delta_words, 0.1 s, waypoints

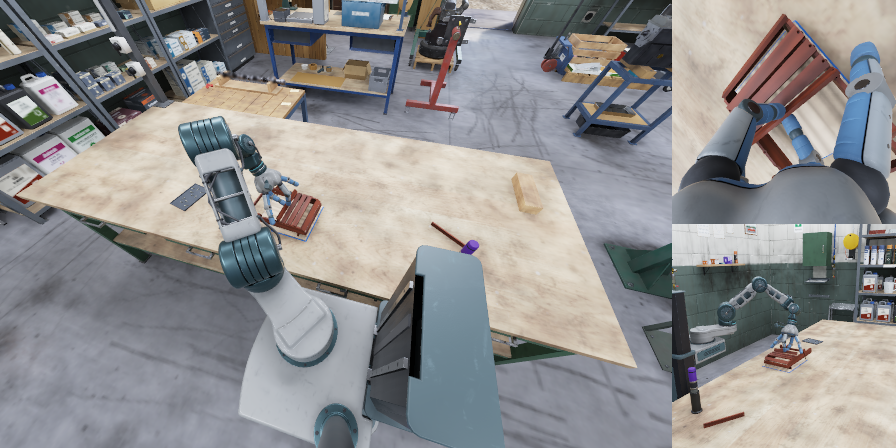R -207 689 611, 43 89 -14, -84 45 29, 1, tips 0 -10 158, 107 0 151, 0 9 158, -107 0 151. Base. Head -75 54. Camera 778, 0 81 59, 100 0 0

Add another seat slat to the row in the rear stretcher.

R right 2 down 4 close 1t500506497i501500499m500490495r499500500 B499500500 E502499
